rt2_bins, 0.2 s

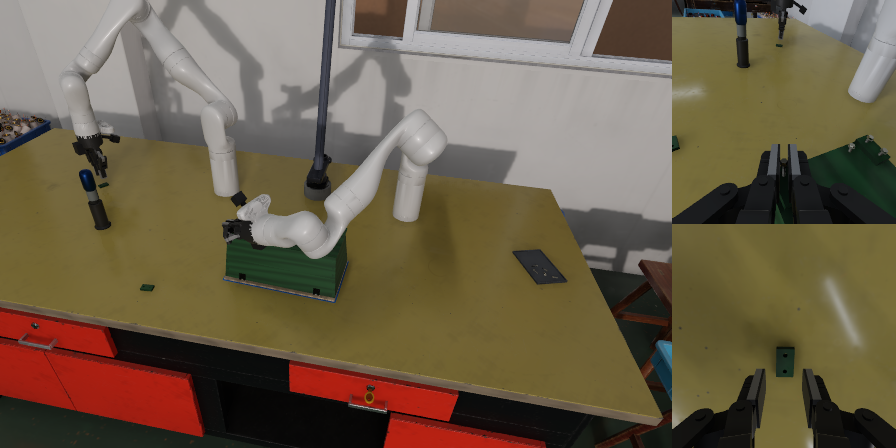R 139 -772 62, 0 0 -100, 50 86 0, 30. L 485 -129 171, -48 -79 -38, -87 47 12, 6. Camera 1310 262 809, -81 -11 -58, -17 98 5

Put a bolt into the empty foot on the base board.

0 128 128 128 128 128 128 166 128 126 128 128 128 128 255
